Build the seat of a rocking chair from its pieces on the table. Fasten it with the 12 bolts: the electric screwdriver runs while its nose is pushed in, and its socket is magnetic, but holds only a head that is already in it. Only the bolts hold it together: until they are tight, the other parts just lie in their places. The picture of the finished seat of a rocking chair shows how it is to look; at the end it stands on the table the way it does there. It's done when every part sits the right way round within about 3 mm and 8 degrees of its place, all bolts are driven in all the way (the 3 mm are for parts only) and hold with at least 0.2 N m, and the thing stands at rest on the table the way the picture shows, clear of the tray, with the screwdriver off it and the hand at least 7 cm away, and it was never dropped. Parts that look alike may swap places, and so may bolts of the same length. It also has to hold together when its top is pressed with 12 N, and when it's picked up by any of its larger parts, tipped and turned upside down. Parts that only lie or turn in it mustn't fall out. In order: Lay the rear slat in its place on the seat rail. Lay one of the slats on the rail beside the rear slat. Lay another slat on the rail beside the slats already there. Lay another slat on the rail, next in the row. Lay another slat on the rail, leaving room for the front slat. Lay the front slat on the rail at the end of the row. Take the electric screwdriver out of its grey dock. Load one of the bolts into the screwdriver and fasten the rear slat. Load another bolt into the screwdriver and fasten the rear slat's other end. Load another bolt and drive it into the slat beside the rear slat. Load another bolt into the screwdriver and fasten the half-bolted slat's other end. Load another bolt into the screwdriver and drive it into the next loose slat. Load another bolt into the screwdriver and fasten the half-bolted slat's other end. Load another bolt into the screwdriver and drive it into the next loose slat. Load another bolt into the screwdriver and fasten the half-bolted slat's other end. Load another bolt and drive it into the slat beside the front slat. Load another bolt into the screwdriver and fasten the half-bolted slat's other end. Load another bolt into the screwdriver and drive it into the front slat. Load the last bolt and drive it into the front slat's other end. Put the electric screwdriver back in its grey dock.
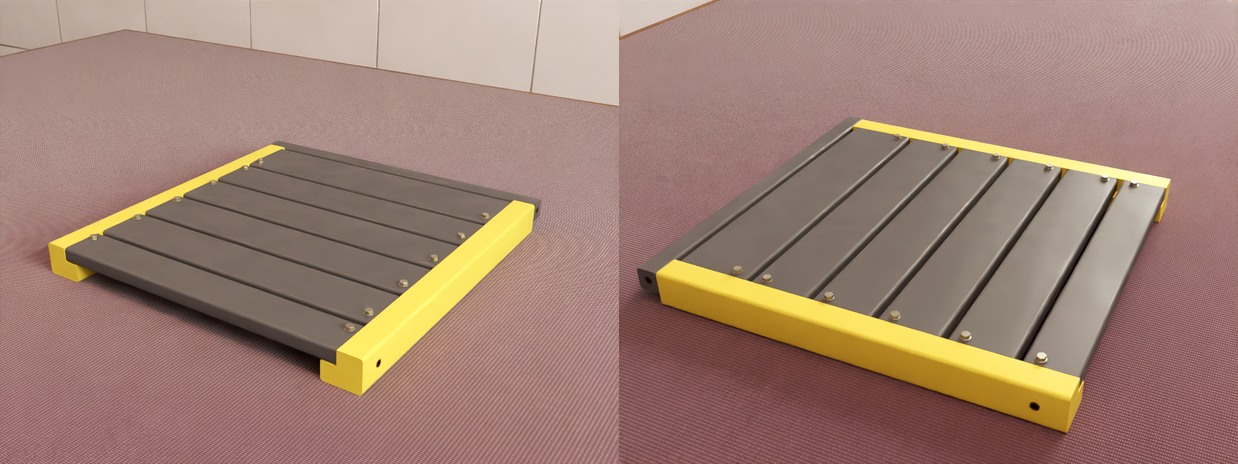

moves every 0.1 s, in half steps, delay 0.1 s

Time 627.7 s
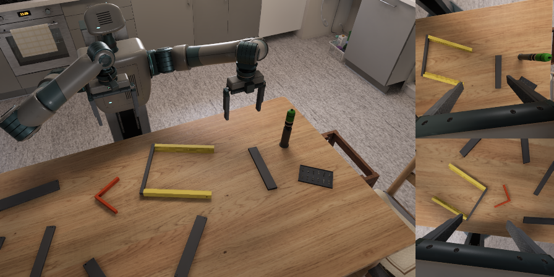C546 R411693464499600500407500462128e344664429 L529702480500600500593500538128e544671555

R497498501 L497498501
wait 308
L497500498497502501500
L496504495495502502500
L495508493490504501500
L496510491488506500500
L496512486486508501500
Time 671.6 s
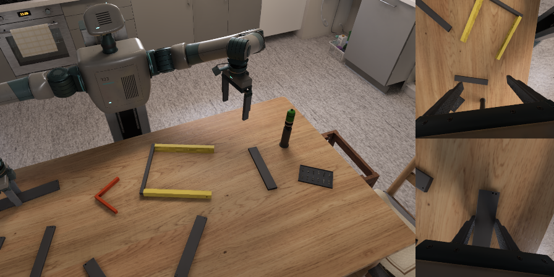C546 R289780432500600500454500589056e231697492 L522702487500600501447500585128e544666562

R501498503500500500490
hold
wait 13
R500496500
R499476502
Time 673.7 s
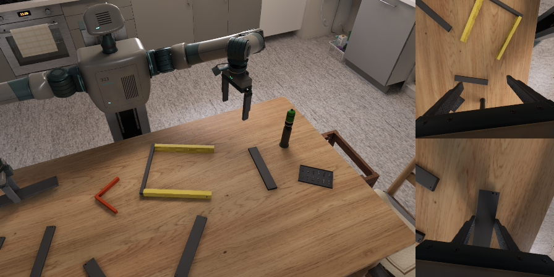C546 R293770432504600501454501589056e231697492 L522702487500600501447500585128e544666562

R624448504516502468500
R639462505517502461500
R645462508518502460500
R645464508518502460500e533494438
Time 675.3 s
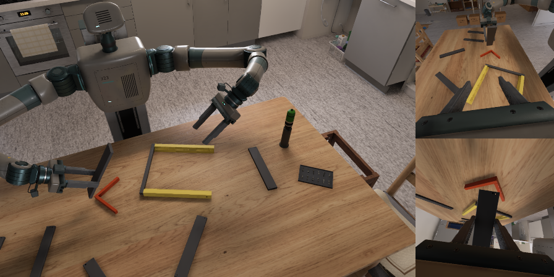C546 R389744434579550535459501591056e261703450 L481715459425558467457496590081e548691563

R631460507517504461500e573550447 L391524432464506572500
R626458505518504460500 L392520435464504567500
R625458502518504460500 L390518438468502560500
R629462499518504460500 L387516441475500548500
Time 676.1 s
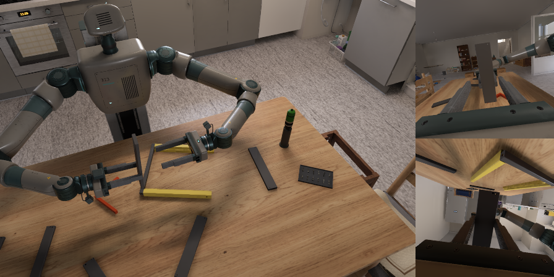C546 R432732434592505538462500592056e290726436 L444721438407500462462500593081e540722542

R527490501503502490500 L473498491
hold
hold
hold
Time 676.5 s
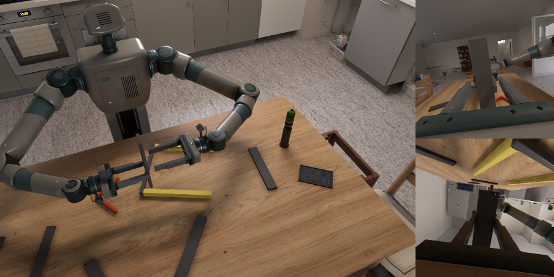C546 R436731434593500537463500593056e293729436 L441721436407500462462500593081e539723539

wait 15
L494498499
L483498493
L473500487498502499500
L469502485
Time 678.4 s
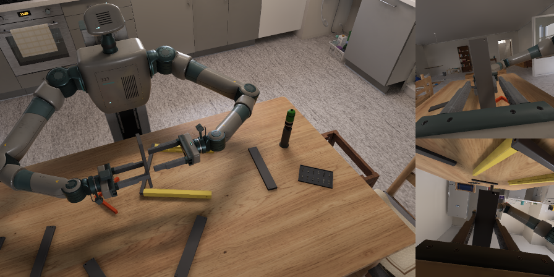C546 R436731434593500537463500593056e293729436 L439721435407500462462500593081e538723537

L473502487
L483500493
hold
hold
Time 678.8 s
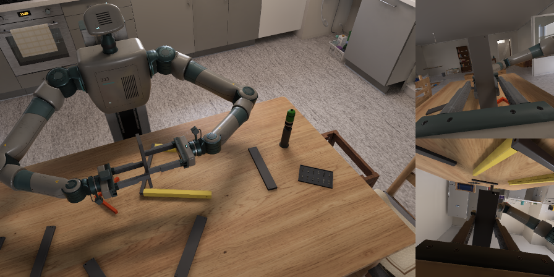C546 R436731433593500537463500593056e293729436 L435721433407500463463500593081e537724534

L499498502500500500460
L499498502500500500460
L499498502500500500460
L499498502500500500490
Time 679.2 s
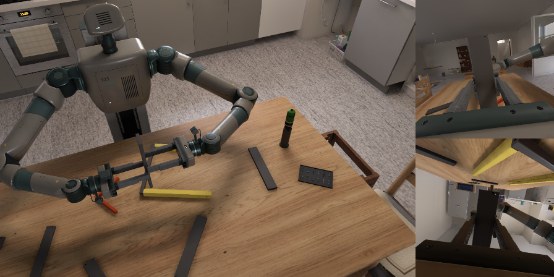C546 R436731433593500537463500593056e293729436 L435721433407500463463500593055e537724534

R500498504 L501498503500500500490
L499498502500500500490
hold
L500498500
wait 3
L499498502
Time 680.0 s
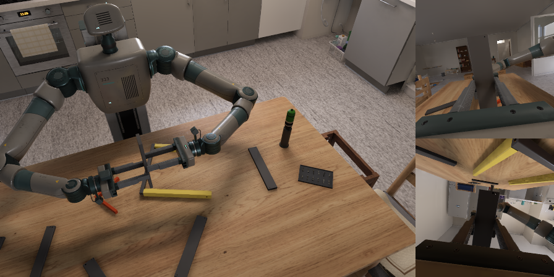C546 R436731433593500537463500593056e293729436 L435721433407500463463500593055e537724534

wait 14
R498498503500498500526
hold
hold
hold
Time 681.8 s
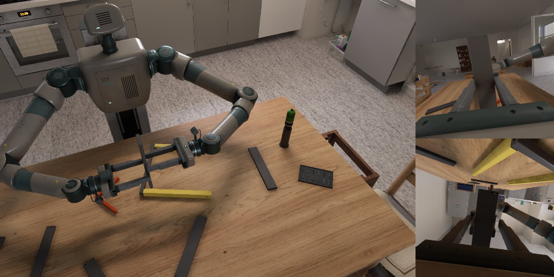C546 R436731434593500538462499593082e293729436 L435721433407500463463500593055e537724534

R488498498 L507500508497500496500
R469498489 L521504519494504490500
R439500477501502503488 L526512531485508478500
R411504466503504506500 L519524540475514463500e515458511
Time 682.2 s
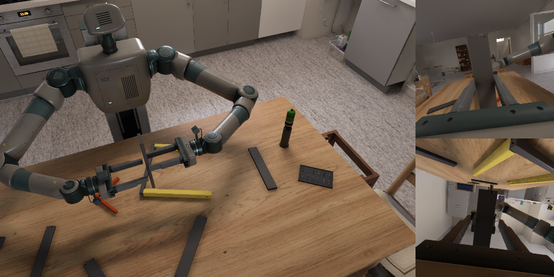C546 R431731432593501538462499593070e289728437 L438723435407505465465505593055e538722536

R392508455507506516500 L505536544466520451500
R381510447515510527500 L494542543463522443500
R381514438521514537500 L489544540462522442500
R384522432526516547500e433412522 L489544540461522439500
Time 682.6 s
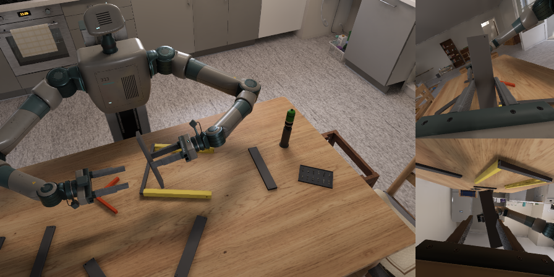C546 R412733423594511533469487594070e274720442 L438730442408527472482534592055e540712536

R387528432528518552500 L490546538462526442500
R387530432530520556500 L493546537464528441500e497440480
R386528433530520556500 L494546538466532442500
R384524432529522555500 L494544540466534442500
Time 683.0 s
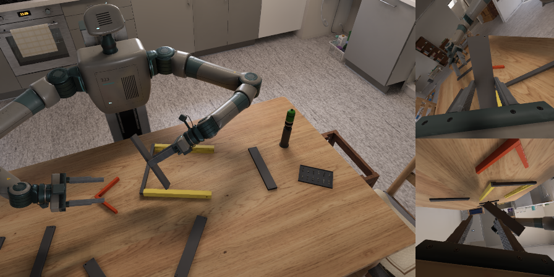C546 R392738411590535527487463592070e265705446 L437738449418553478513555583055e540702534

R383522434527524554500 L492544543469538446500
R384522432527526554500 L491542545470542447500
R384526432525528553500 L492542546474546449500e480452459
R383530431523530552500 L492540546476548450500
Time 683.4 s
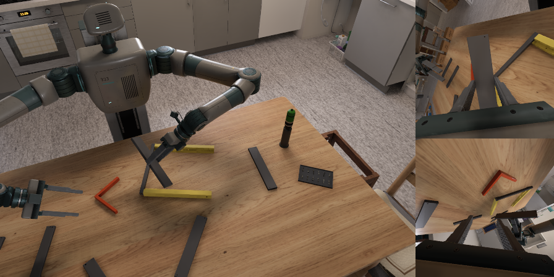C546 R372743399579558521515448584070e262696448 L435746456435574484550558564055e538694529

R380530432522532551500 L493538544480550450500
R378528436520534550500 L493540544484552452500
R378524436515538550500 L495538541486554451500
R377522437514540549500 L498536540488556452500e451458433
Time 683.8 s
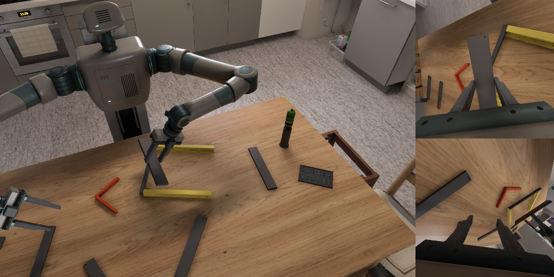C546 R351748387563576516546447571070e262690448 L434754463456589492582544537055e532687519

R375522436512542548500e513472493 L499536538488556452500
R373522435510544547500 L500540537488556452500
R376518435507546545500 L501548531490548457500
R377516437504548546500 L501558523493536468500
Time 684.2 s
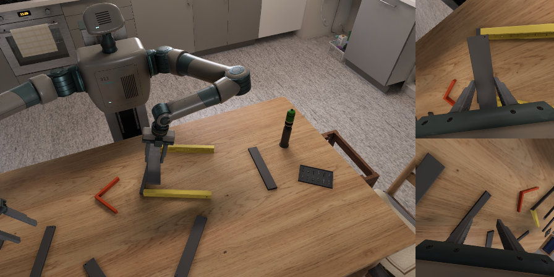C546 R328752375543590508576459551070e264686448 L433761469481598496598519504055e523681507

R376516439503548548500 L501556514495520481500
R374518438503548548500e536478477 L500544509498510492500
R375520436501548547500 L502528505
R379522438502548545500
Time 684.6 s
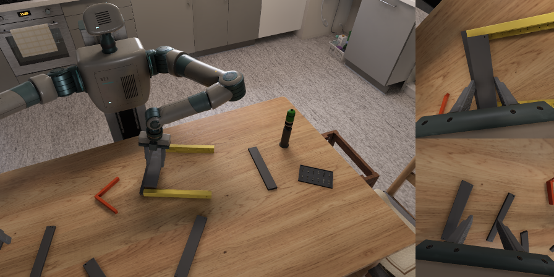C546 R306756364519598501595482525070e268683445 L433770471489599495599511495055e519684503

R401530448502540538500
R435544465500526528500
R469544482500512516500
R490528494
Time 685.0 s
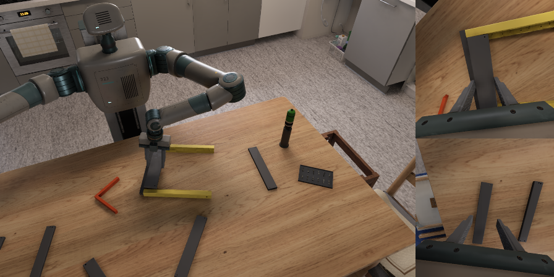C546 R292762357501600501600499506070e275684440 L434770471489599496599511495055e519684503

hold
hold
hold
hold
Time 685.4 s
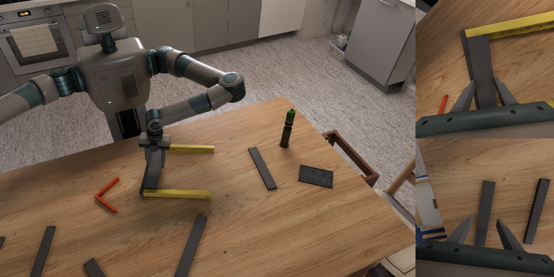C546 R292764356500600501600500506070e275685439 L434770471489599495599511495055e519684503

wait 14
L503500504
L502500505
L502502508
L501500510
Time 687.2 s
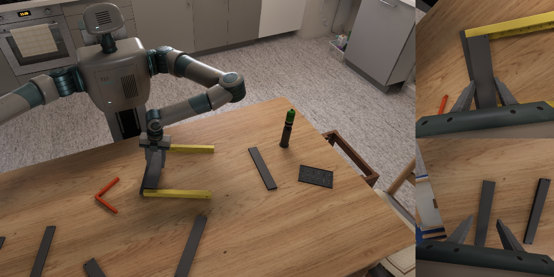C546 R292764356500600501600500506070e275685439 L434771471489599495599511495055e519684503

L502500508
L502502505
L503504504503500499500
L501506503507500499500
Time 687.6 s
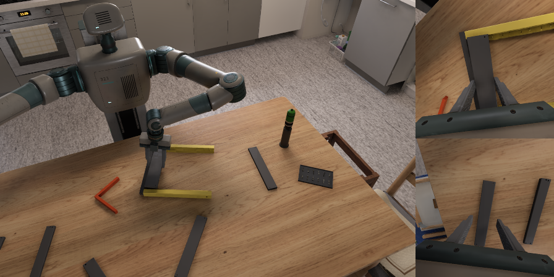C546 R292764356500600501600500506070e275685439 L434771472489599496599511495055e519685503

L501506503509500500500
L501506503507500499500
L501506503504500500500
L500508500
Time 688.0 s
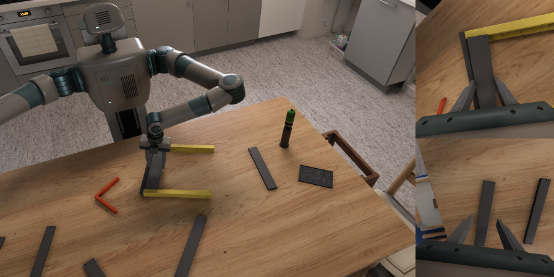C546 R292764356500600501600500506070e275685439 L434773472489599500599511495055e518686502

L502510501
L502508501e497502498
Re510500494 L502504501
hold
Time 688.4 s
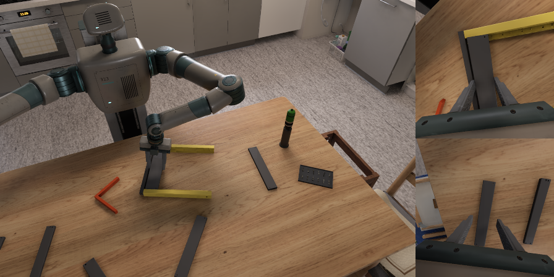C546 R292764357500600501600500506070e276685440 L434774471489599501599511495055e518686502

hold
hold
hold
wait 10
L501502503500500500515
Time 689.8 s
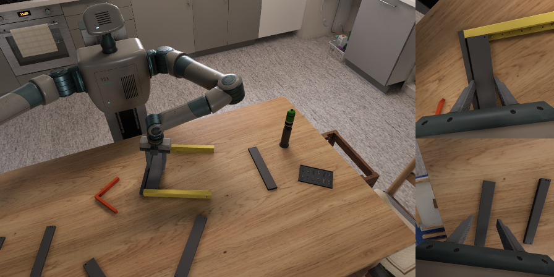C546 R292764356500600501600500506070e276685439 L434774471489599501599511495055e518686501

L501502503500500500508
hold
hold
hold
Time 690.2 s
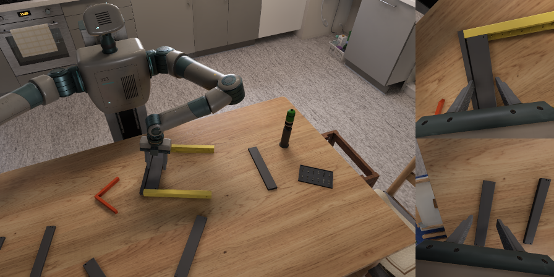C546 R292764356500600500600500506070e276685439 L434775471489599501599511495063e518686501

hold
L501500503
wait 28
R501500503
R501516503
R501534503
R502552501
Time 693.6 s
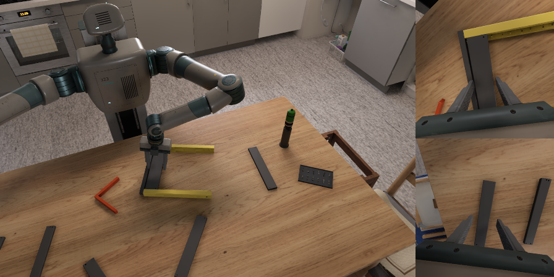C546 R292766356500600501600500506070e276686439 L434775471489599501599511495063e518686501

R503560502
R503556502
R502544501
R502526501
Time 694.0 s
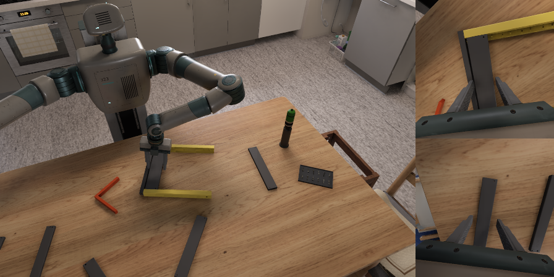C546 R292776356500600501600500506070e277691438 L434775471489599501599511495063e518686502

hold
hold
R501496503499502502460
R501496503499502502460
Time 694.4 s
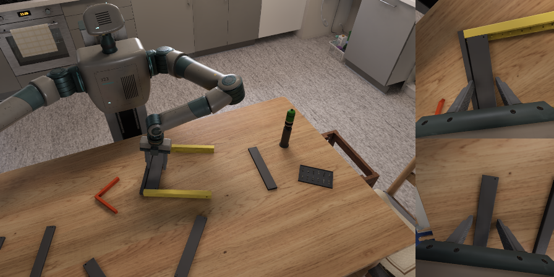C546 R292778356500600501600500506070e277691438 L434775471489599501599511495063e518686501

R501496503500500500460
R503498504500500500490
R503498504500500500490
R503498504500500500490
hold
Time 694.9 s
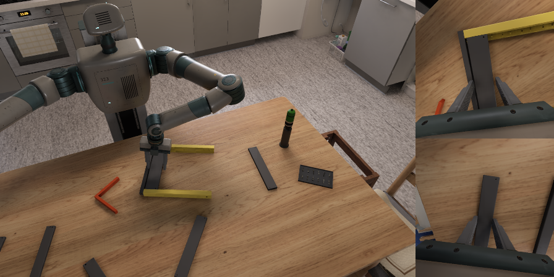C546 R292778356500600500600500505043e277691438 L434775471489599501599511495063e518686501

hold
hold
hold
hold
hold
R501498503
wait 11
R501494503 L501496503
R502476501 L503476502
R506454501 L512454502
R528436516 L541434509500494500500
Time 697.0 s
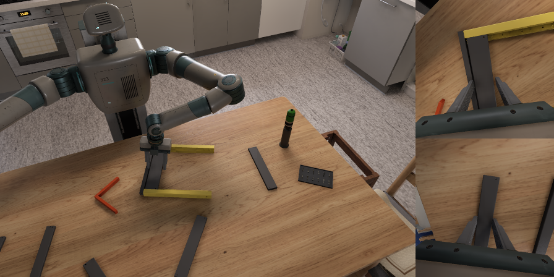C546 R292777356500600501600500505043e277690438 L434773471489599501599511495063e518684502

R554432539499502502500 L573428518499486497500
R584450563e475460520 L602442528500478496500
R603470579499502502500 L619460533502474497500
R610488583499502502500 L627474535502472497500
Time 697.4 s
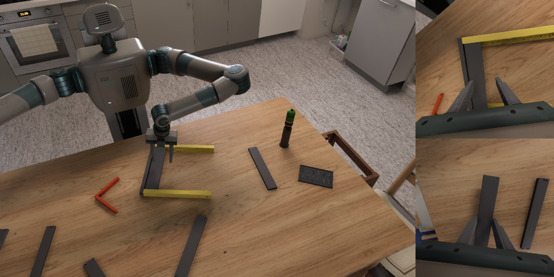C546 R302767362499600499600501504043e272683442 L447762474490600500599510504063e529678516

R608494582501502503500 L630478534503472495500e564494614
R603496581e507482499 L629476536501472494500
R601494582501502503500 L631474537501472494500
R601492582 L630474539501472494500
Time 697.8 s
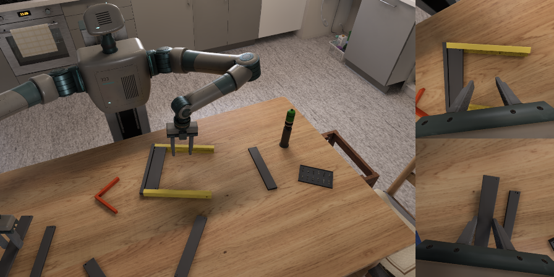C546 R320767376497600499600503503043e272680443 L469758480493600499598507521063e540677537

R603490581 L631476537503472495500
R602488580501502503500 L632476535503472495500e528506605
R601488582e541478480 L633476534501472494500
R603490581499502502500 L633478536501472494500
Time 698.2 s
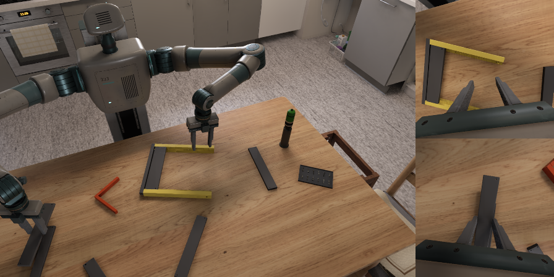C546 R338765390495600498600505502043e276677440 L492754486495600499593505537063e546679557

R606490581 L633478536501472494500
R607492579501502503500e571476469 L632480538501472494500
R607492579 L626478537501474494500
R608492577501502503500 L606480532503478495500
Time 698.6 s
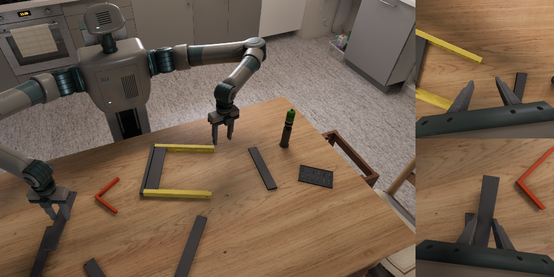C546 R356764403493600498600507501043e287673436 L515750492498600499585502552063e548682574

R608494577e593480470 L579484526503482495500
R609496575499502502500 L547490515
R607494574
R604494577499502502500
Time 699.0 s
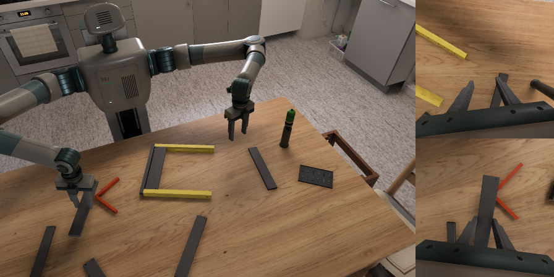C546 R376763416491600497600509500043e304669431 L528748496500600500580500560063e548683579

R601494578e608482483
R600492579499502502500
R599492577
R601494578499502502500
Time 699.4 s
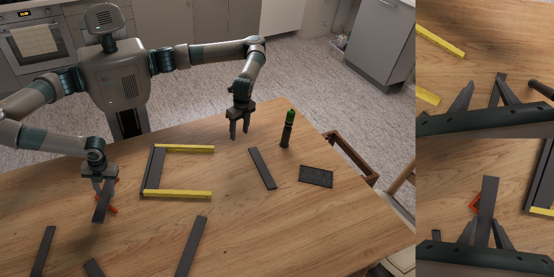C546 R394763429490599497599510498043e323666428 L529748496500600501580499560063e548683579

R602498576
R601498578501502503500e626494509
R602498580
R603496581499502502500
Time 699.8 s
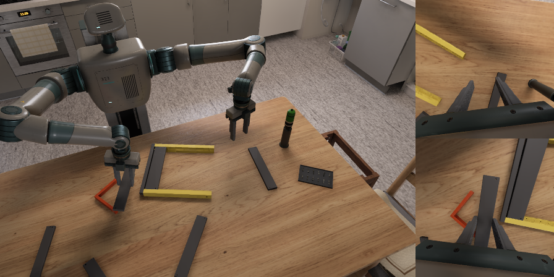C546 R412762442488599497599512497043e345664429 L529748496500600501580499560063e548683579

R605494582
R604492584499502502500
R602490583
R601490582499502502500
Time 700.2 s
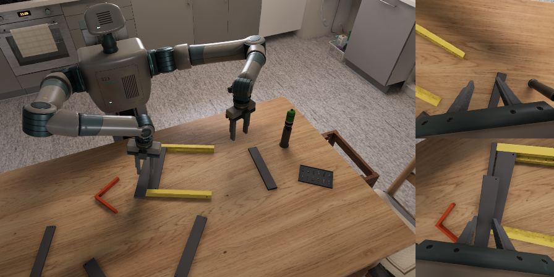C546 R430762457486599496599514496043e367664435 L529748496500600501580499560063e548683578

R597494576
R577516559e593516543
R550538542
R522546522500500500500
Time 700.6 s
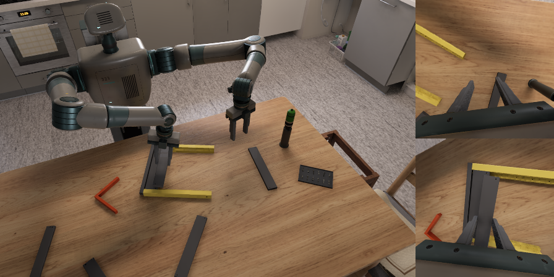C546 R446763469485599496599515495043e383666442 L529748496500600501580499560063e548683578

R506538510
R499520502
hold
hold
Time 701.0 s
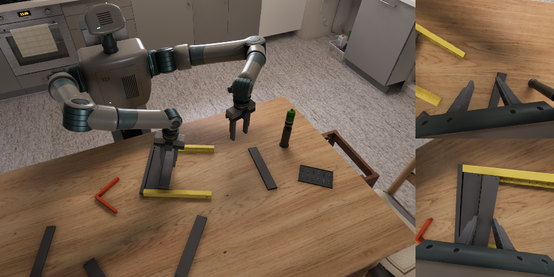C546 R448769470485599496599515495043e386669443 L529748496500600501580499560063e548683578

hold
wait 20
R495502504
R492506507
R491508508499502497500
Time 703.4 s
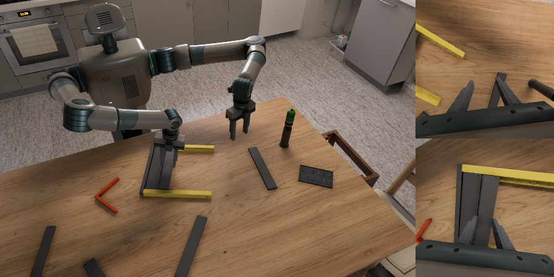C546 R448769471485599496599515495043e386670443 L529748496500600501580499560063e548683578

R492504509
R495502509
R497500505502500501500
R499502502
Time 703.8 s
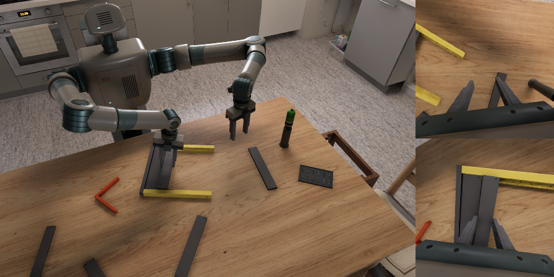C546 R447771472486599496599514494043e385670443 L529748496500600501580499560063e548683578

R500504500504500500500
R497506501507500499500
R498506499508500498500
R498506499505500498500
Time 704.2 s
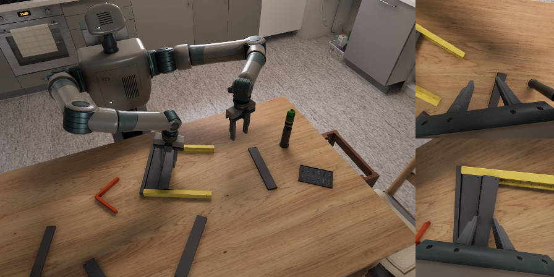C546 R447772472486599499599514495043e385672441 L529748496500600501580499560063e548683578

R498506499
R498508499
R498508499
R497506501
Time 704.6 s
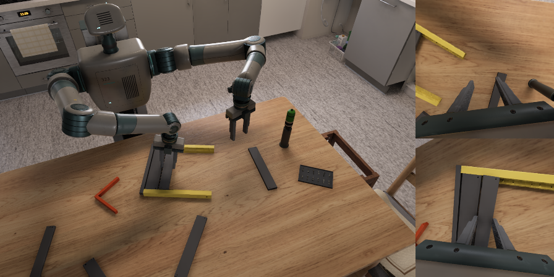C546 R447774472486599501599514495043e384674441 L529748496500600501580499560063e548683578

hold
R497502501
hold
hold
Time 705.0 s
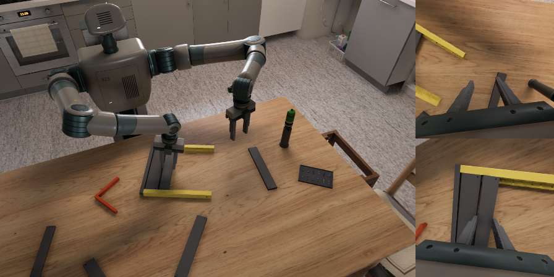C546 R447774472486599501599514495043e384674441 L529748496500600501580499560063e548683578

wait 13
R496502500500500500514
R496502500500500500508
hold
hold
